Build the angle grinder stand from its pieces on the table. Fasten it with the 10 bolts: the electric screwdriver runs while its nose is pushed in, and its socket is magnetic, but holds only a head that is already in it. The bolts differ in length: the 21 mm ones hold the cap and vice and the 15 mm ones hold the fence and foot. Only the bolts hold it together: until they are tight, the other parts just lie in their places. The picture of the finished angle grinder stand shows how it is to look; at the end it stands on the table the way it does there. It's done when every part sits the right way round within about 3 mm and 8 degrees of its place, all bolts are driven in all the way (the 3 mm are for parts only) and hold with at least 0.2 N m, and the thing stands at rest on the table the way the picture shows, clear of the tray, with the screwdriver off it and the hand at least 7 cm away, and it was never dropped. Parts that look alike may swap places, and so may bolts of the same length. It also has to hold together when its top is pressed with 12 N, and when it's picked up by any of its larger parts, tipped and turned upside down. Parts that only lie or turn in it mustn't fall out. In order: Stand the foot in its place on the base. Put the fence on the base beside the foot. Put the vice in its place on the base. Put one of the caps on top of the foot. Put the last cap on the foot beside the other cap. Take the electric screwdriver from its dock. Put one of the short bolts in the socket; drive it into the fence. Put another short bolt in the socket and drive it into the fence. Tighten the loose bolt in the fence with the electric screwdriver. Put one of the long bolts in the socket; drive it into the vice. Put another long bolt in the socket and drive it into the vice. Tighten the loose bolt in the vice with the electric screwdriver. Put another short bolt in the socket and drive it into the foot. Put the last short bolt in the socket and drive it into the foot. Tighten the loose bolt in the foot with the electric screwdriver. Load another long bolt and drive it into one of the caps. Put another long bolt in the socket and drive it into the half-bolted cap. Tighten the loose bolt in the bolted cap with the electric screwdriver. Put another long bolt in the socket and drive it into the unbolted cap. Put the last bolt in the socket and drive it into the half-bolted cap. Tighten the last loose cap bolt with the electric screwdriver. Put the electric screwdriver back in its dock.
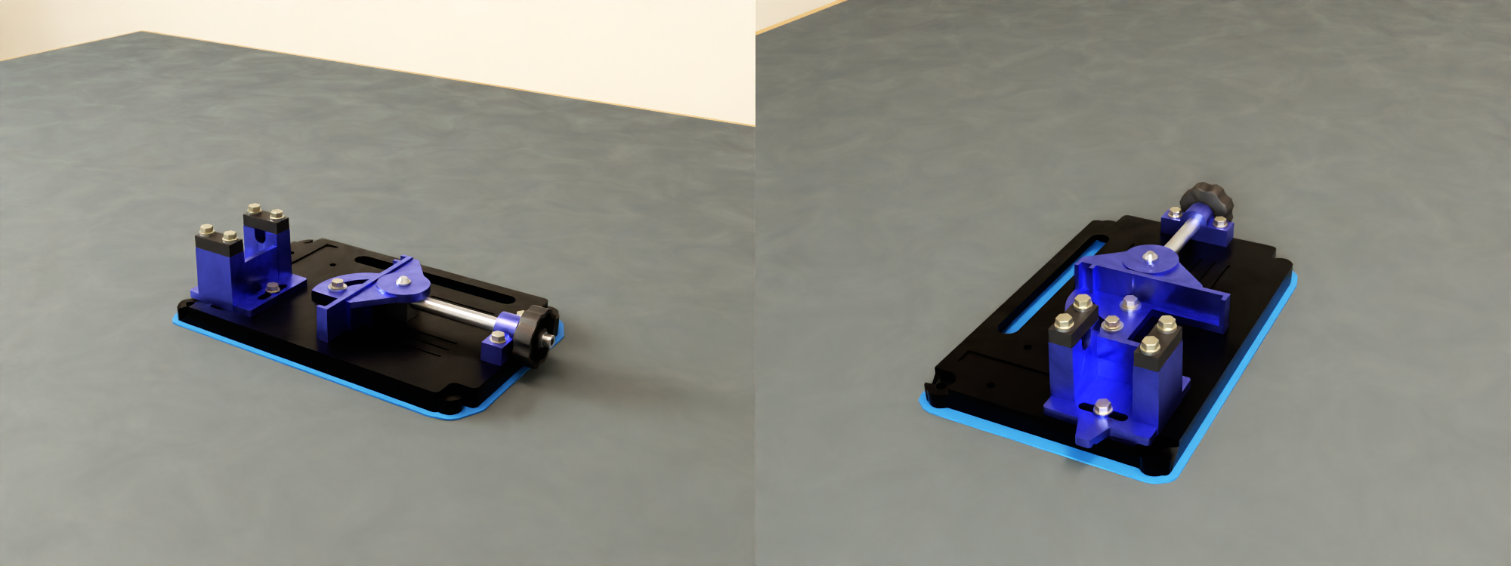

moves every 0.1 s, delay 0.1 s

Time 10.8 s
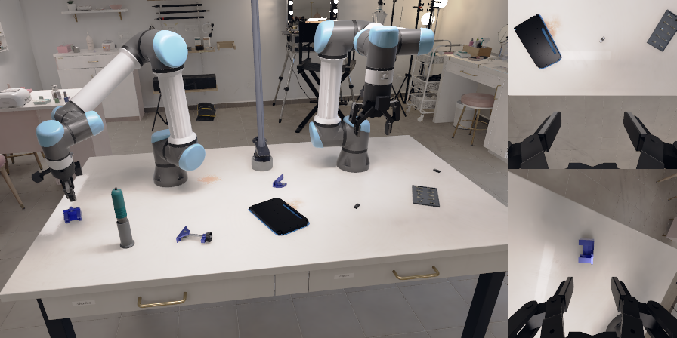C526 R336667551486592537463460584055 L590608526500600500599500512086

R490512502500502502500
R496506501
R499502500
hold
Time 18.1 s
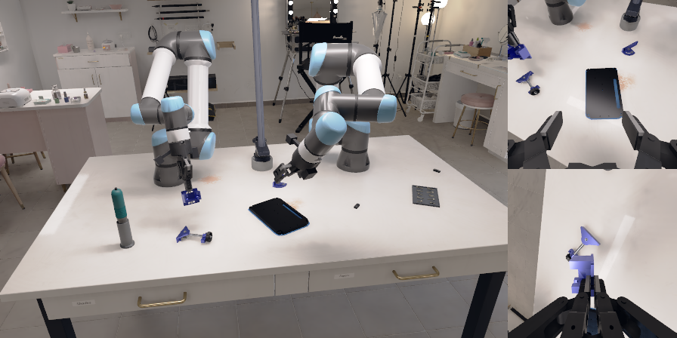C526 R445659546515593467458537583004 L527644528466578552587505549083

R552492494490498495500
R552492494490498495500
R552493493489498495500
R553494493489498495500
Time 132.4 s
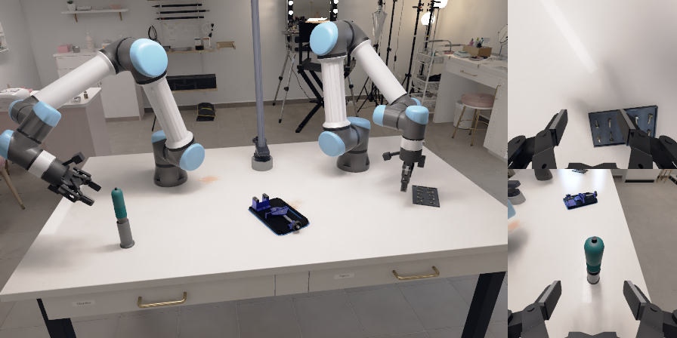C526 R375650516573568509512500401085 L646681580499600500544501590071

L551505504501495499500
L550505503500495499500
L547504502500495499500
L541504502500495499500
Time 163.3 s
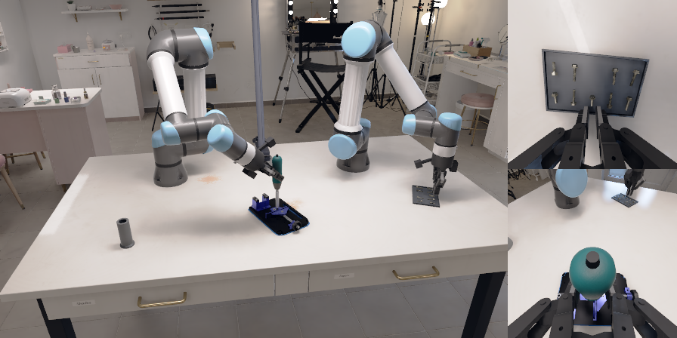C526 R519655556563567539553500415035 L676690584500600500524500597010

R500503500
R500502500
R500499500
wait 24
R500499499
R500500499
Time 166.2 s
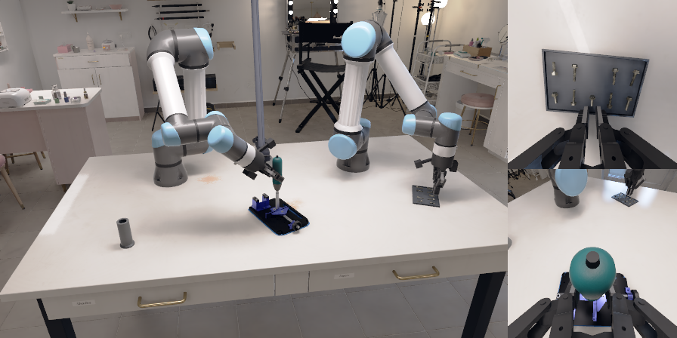C526 R519656556563567539553500415035 L676690584500600500524500597010

R500502500
R500503500
R500503500
R501502500
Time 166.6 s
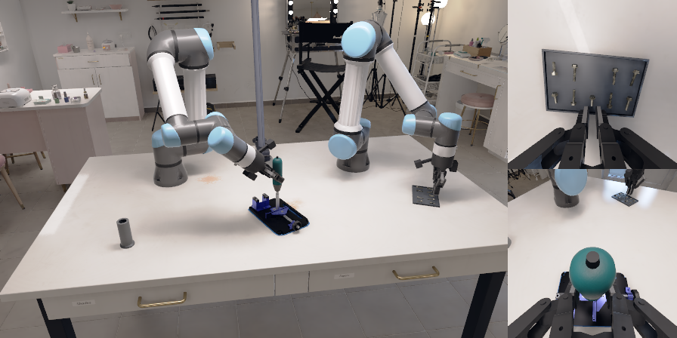C526 R519657556563567539553500415035 L676690584500600500524500597010

R501502500
R500502500
R500502500
R500502499
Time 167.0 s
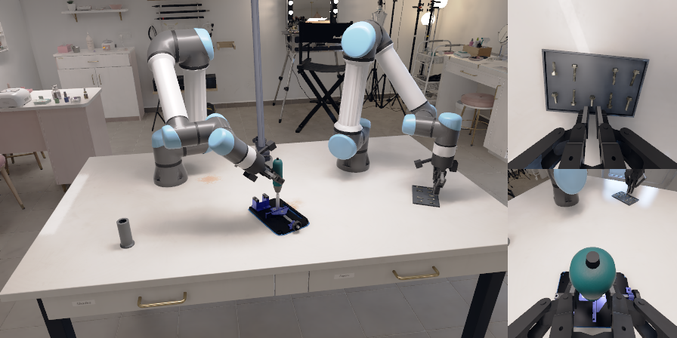C526 R520658556563567539553499415035 L676690584500600500524500597010

R500499500
hold
hold
hold
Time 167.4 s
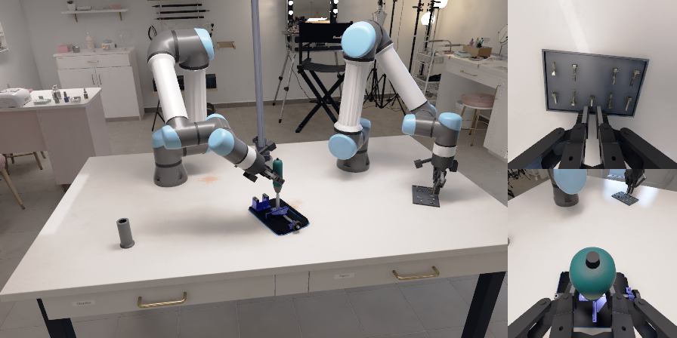C526 R520658556563567539553499415035 L676690584500600500524500597010

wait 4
R500500500
R500502500
R500504500
R500505500
R500504500
hold
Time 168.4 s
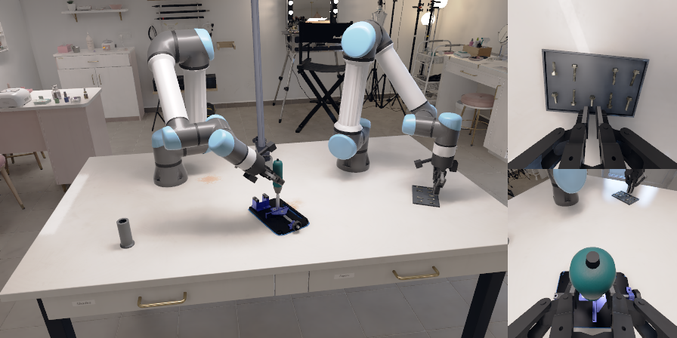C526 R520659556563567539553500415035 L676690584500600500524500597010

R500503500
R500504500
hold
hold
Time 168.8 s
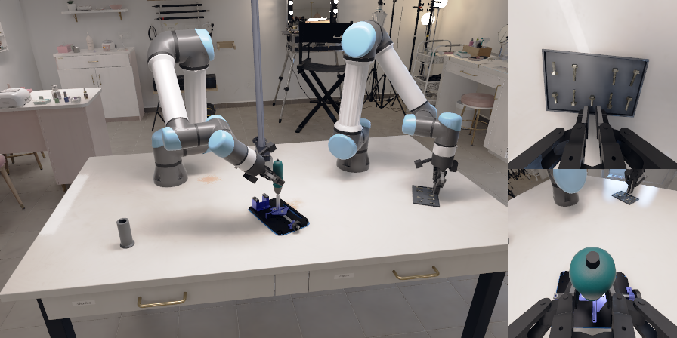C526 R520660555563567539553500415035 L676690584500600500524500597010

R500504500
hold
hold
hold
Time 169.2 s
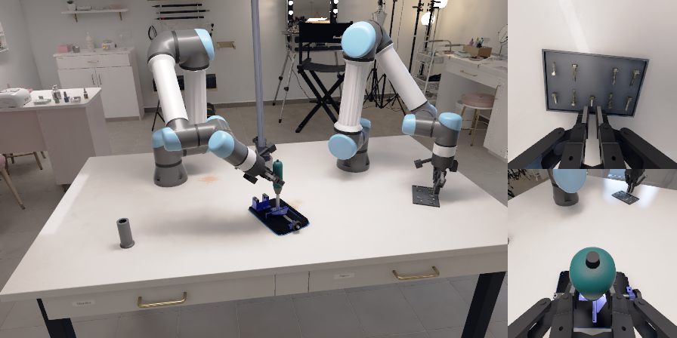C526 R520660555563567540553500415035 L676690584500600500524500597010

R500503501
hold
hold
hold
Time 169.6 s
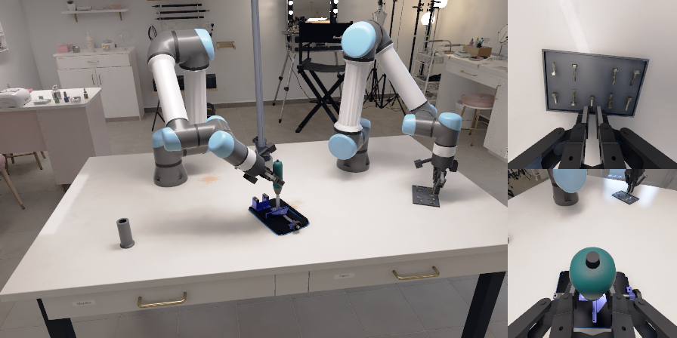C526 R520660555563567539553500415035 L676690584500600500524500597010

hold
hold
hold
hold
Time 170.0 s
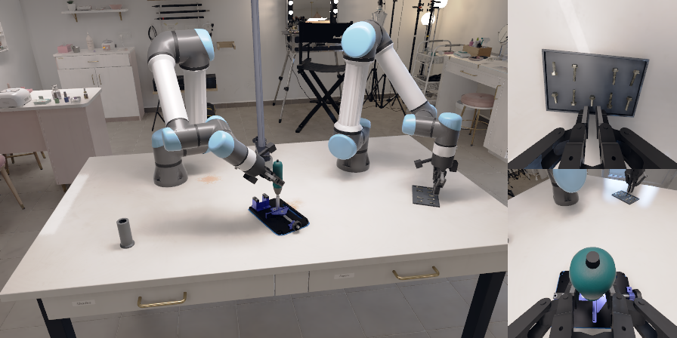C526 R520660555563567539553500415035 L676690584500600500524500597010

hold
hold
hold
hold
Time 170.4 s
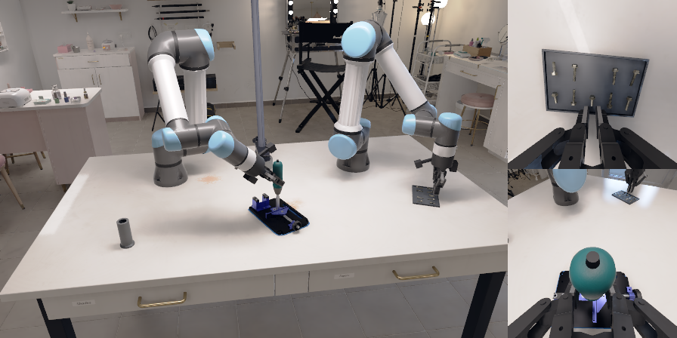C526 R520660555563567539553500415035 L676690584500600500524500597010

hold
hold
hold
hold
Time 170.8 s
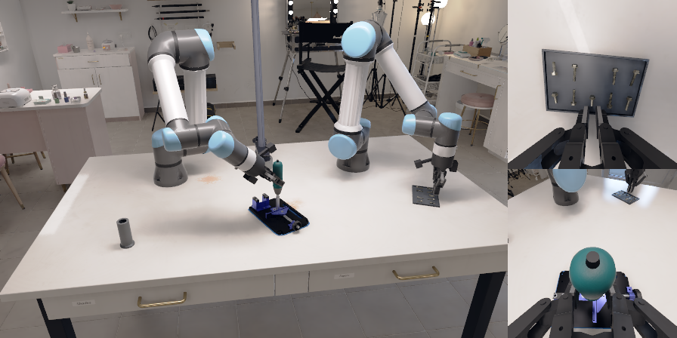C526 R520660555563567539553500415035 L676690584500600500524500597010

hold
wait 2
L499501500
L498502501
L497503501
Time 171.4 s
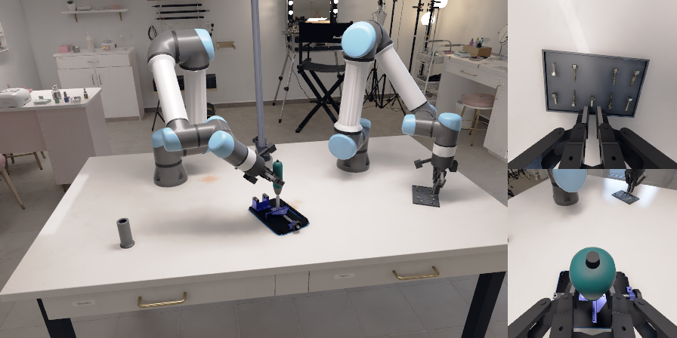C526 R520660555563567539553500415035 L676690584500600500524500597010

L497503501500499500500
L497504501
L498504500
L500504499
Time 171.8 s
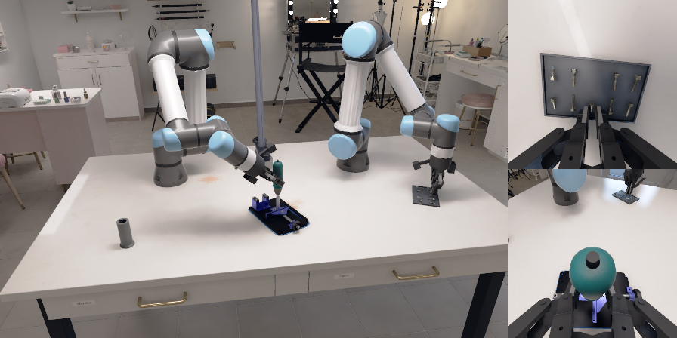C526 R520660555563567539553500415035 L675692584500600500523500597010

L501504500
L500504500
L500504500
hold
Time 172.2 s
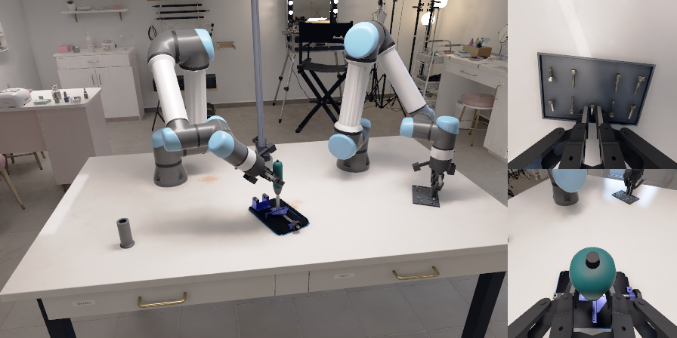C526 R520660555563567539553500415035 L675693584500600500523500597010

R500499500 L500500500
hold
hold
hold
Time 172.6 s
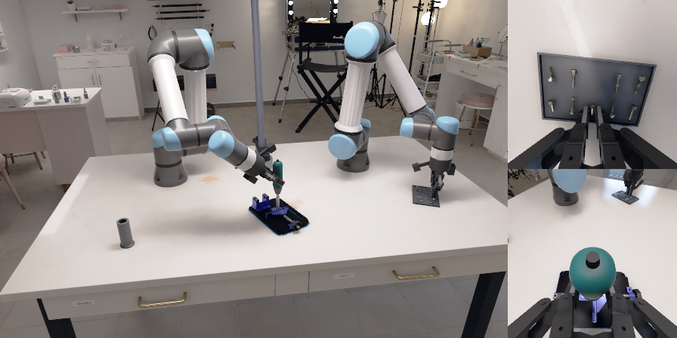C526 R520660555563567539553500415035 L675693584500600500523500597010

hold
hold
L500500500500500500490
hold
hold
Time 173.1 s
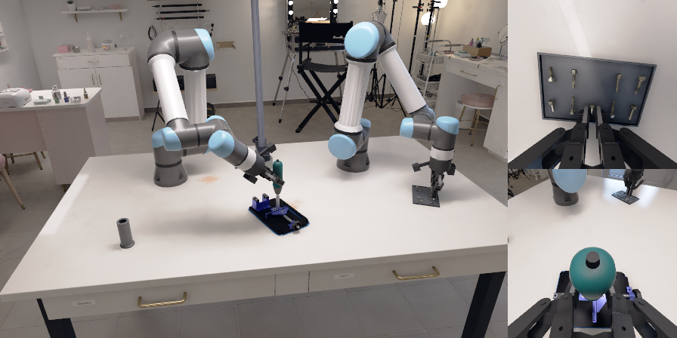C526 R520660555563567539553500415035 L675693584500600500523500597003

hold
hold
hold
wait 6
L500498500
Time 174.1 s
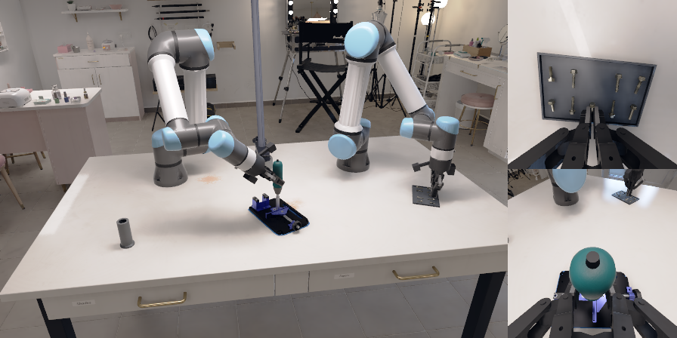C526 R520660555563567539553500415035 L675693584500600500523500597003

L500494500
L497488499500500501500
L491484497501500503500
L480484493503501506500
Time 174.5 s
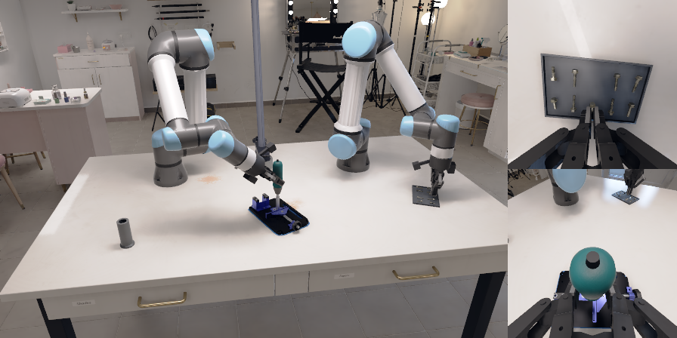C526 R520660555563567539553500415035 L674690584499600500523500597003

L468487489504501510500
L459490486505501513500
L453493485506502516500
L450495485506502517500
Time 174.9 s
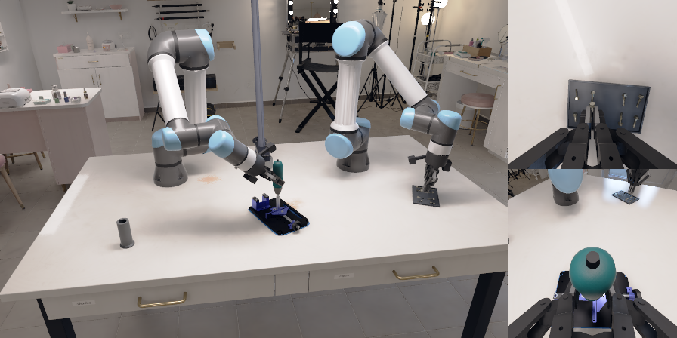C526 R520660555563567539553500415035 L659685578485599506525498597003

L448495484506501518500
L448495483506501518500
L449495484506502518500
R500500500 L449495484506502518500
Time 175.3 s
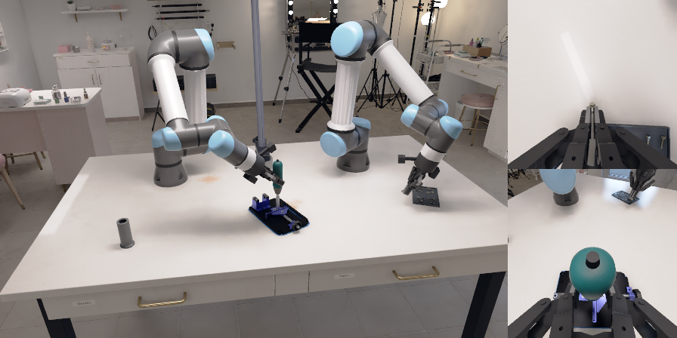C526 R520660556563567539553500415035 L640683571464592514528496596003

R500498500 L449495482506501517500
R500492500 L450495481506501517500
R500484500 L450495482506501518500
R502477498 L450495482506501518500
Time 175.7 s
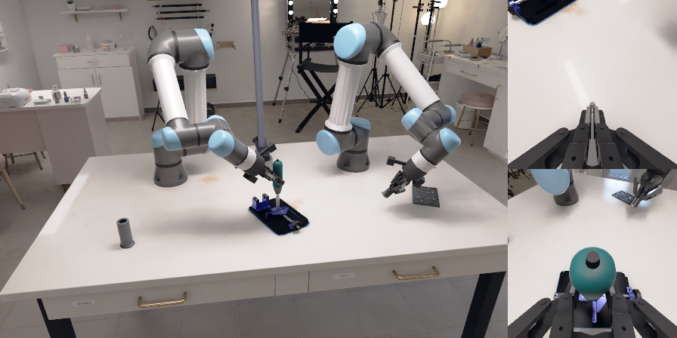C526 R520659556563567539553500415035 L619680563444580522531496595003

R505474496 L450495482505501517500
R511472493 L450495483506501517500
R519471488 L451495483506501518500
R526471482 L451496483506501518500
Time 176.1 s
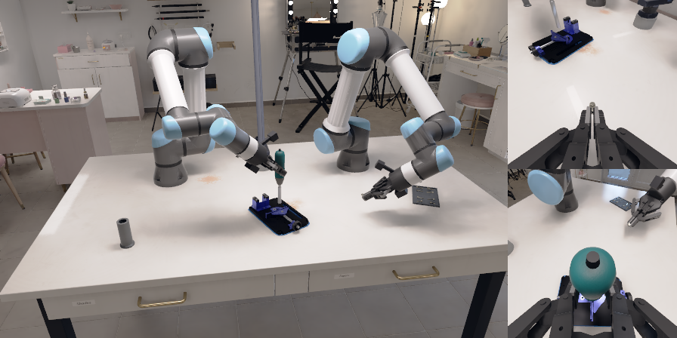C526 R522648554563567539553499415035 L597678555427562530535496594003

R530472478 L451496483506501517500
R532474476 L452495484506501517500
R532476478 L453493484506500518500
R528481482 L454494486506500516500
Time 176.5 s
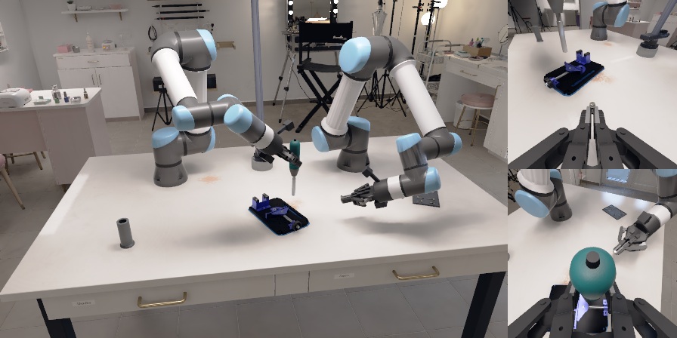C526 R535636546562568539553500415035 L577676547416541536538498592003

R523487488 L457497489505500514500
R518496494 L465499493504500510500
R514503501 L474501498503500506500
R510507504 L482502501501500503500
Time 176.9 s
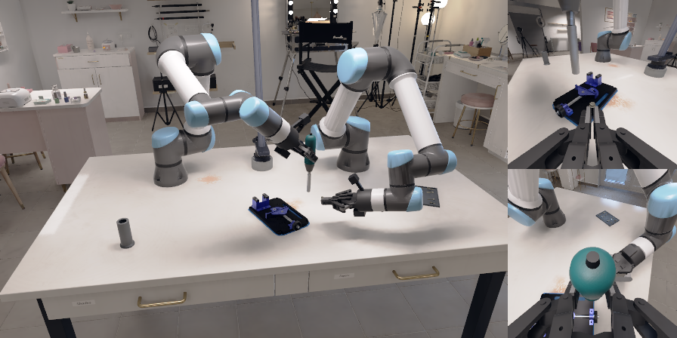C526 R547631541563567539553500415035 L557674541410520539540499592003

R508506504 L489502502
R505504503 L495502502
R503503503
R502501501
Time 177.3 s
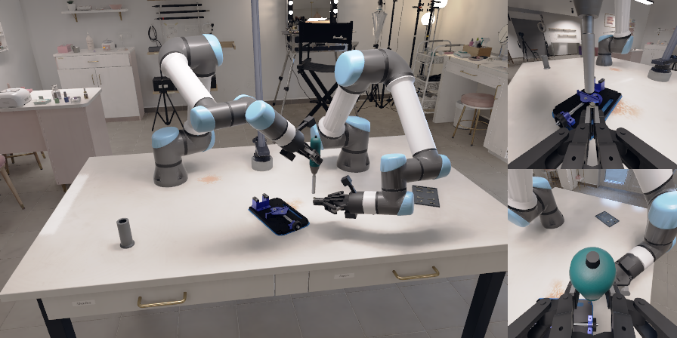C526 R550634543563567539553500415035 L553674542410519539540500592003

hold
R500499500
hold
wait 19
R500501500
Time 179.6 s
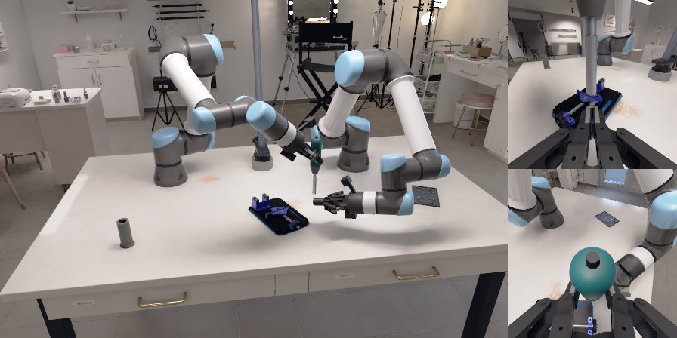C526 R550634543563567539553500415035 L553674542410519539540500592003

R500503501
R500505501
R500507500
R501508500
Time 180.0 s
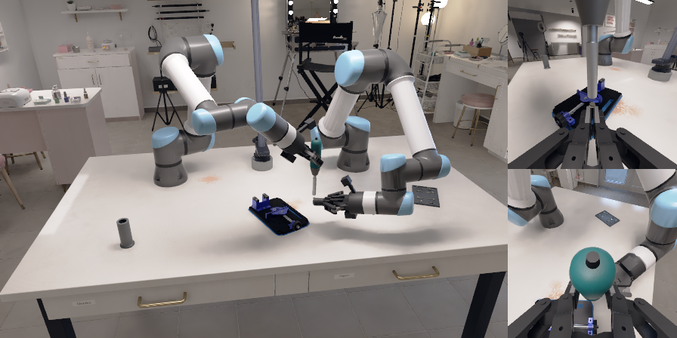C526 R550636543563567539553500415035 L553674542410519539540500592003

R501506501 L500499500
R500504501
R499503499
R499505499
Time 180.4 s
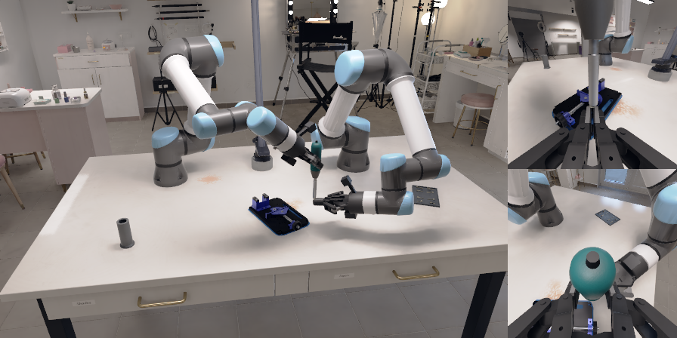C526 R551638543563567539553499415035 L553674542410519539540500592003

R500506499 L500499500500500501500
R500506500
R500506500
R500504500
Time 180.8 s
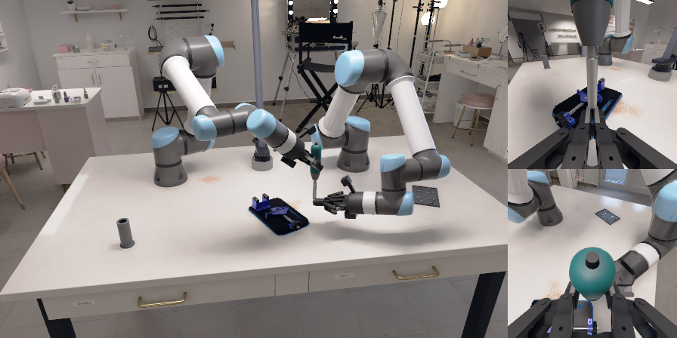C526 R551640543563567539553499415035 L553675542410519539540500592003

hold
hold
R500501500
R500499501
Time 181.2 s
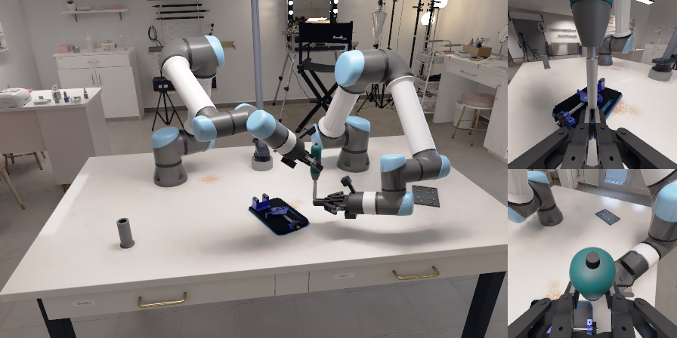C526 R551640543564566539553499415035 L553675542410519539540500592004

R500499500
R501500500
hold
R500500500
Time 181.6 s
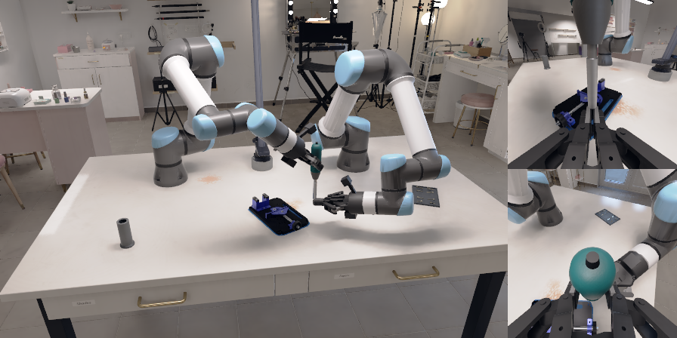C526 R551639543563567539553499415035 L553674542410518539540500592003

hold
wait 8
L500500500500500500514
L500500500500500500508
hold
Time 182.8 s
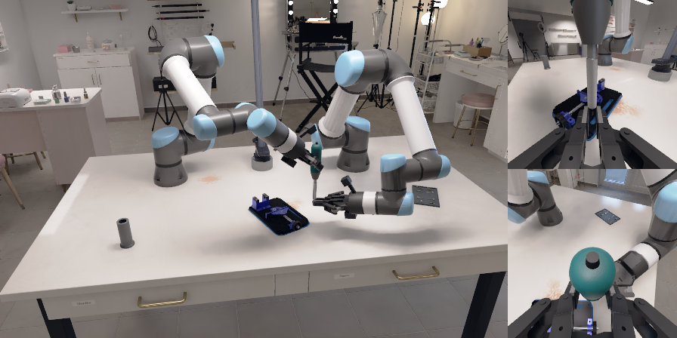C526 R551640543563567539553500415035 L553674542410518539540500592015

hold
hold
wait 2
L501500500
L504499498
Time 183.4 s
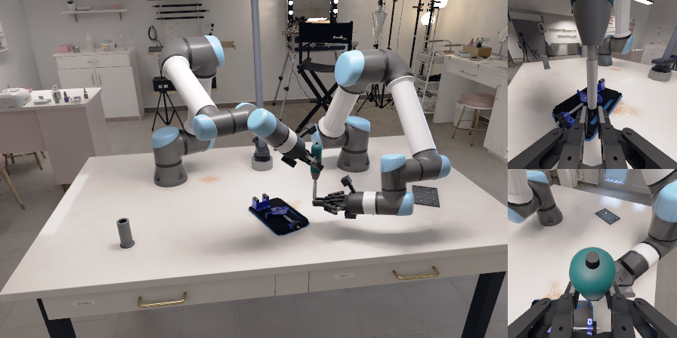C526 R551639543563567539553500415035 L553674542410518539540500592014

L508498496
R498500501 L513497495
R493501504 L518496497499500498500
R485502509 L524495500498500495496
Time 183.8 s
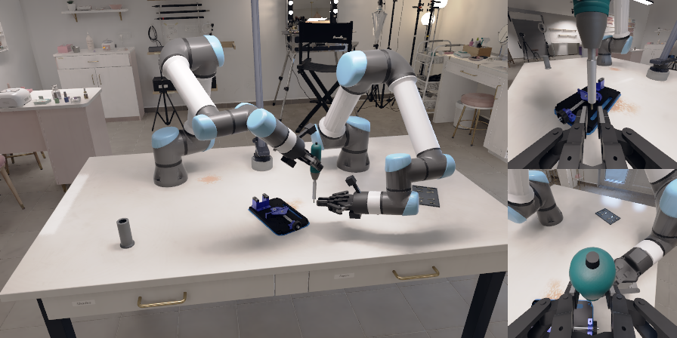C526 R550640543563567539553500415035 L558674541410519539540500592014

R475505515 L531497505497500491500
R467508518 L536500509495499488500
R463508520 L541503513493499486500
R462508520 L544505515492500484500
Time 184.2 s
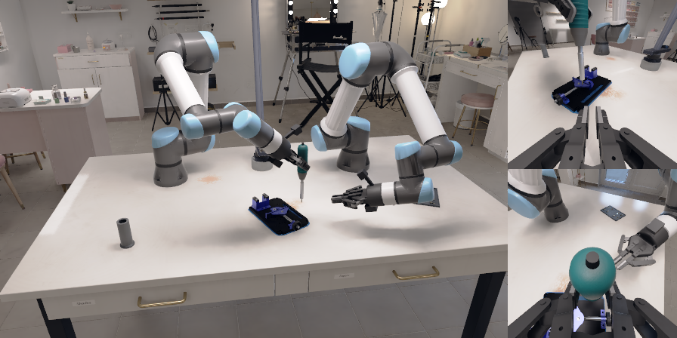C526 R536643551564567539553499415035 L574673545414536536538500592010

R463508520 L545506515492500482500
R464508519 L546506515492500482500
R468510518 L548506517493500482500
R475513515 L548507518493500482500
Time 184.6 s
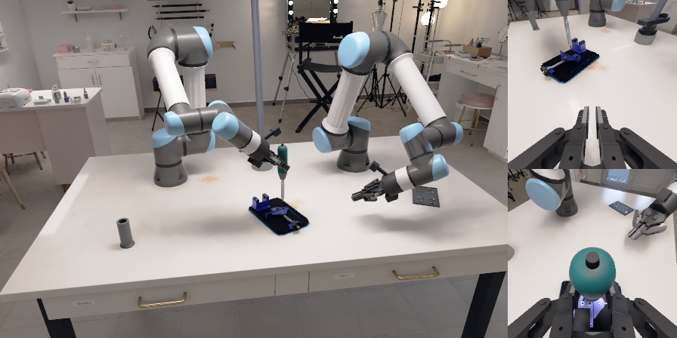C526 R521647558564567539553499415035 L594676552426559530537499593010

R486516509 L547507518492500482500
R494517503 L548507518492500481500
R499514500 L548507518493500481500
R500509499 L547507518493501482500
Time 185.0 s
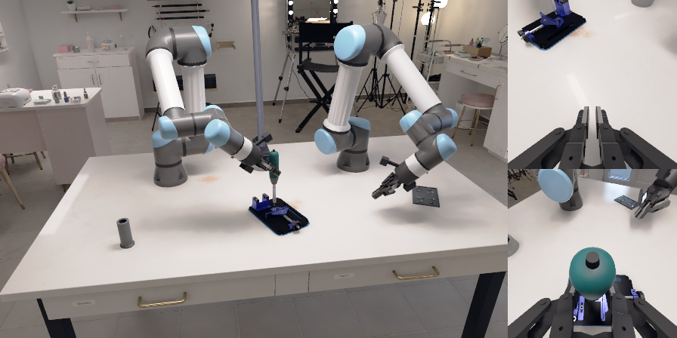C526 R517654560563567539553500415035 L615679561443579523536499593010

L548506517492501482500
R500500500 L547506517492500482500
L548506518493500482500
L549507518493500482500
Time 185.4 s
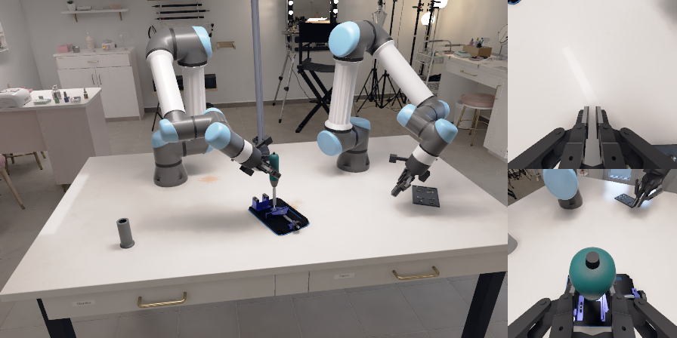C526 R517655560563567539553500415035 L635681570465593513535500594010

L550507516493500481500
L547507514493500482500
L544508513493500483500
L537510512494500485500
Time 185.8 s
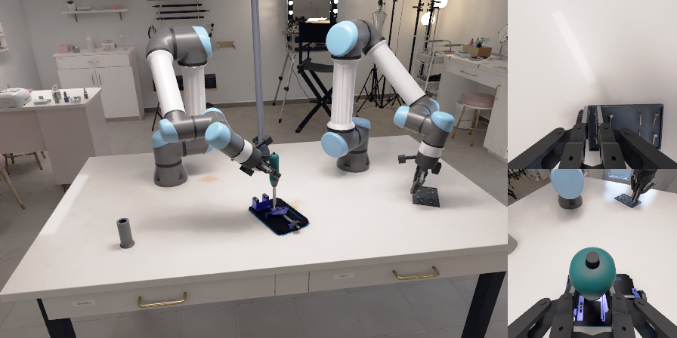C526 R517655560563567539553500415035 L655685577489599504534500594010

L526511509496500490500
L516511506498500493500
L507509503
L502506501
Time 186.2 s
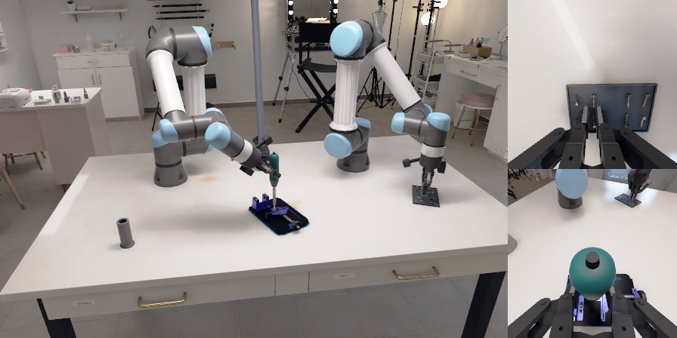C526 R517655560563567539553500415035 L663689580500600500534500594010

L500503500
hold
hold
hold
hold
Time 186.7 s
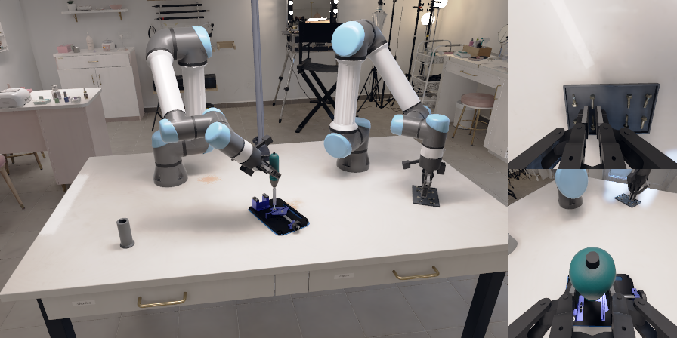C526 R517655560563567539553500415035 L663690580500600500534500594010

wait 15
R500501500
R499502501
R499502501
R500502500
R500503500
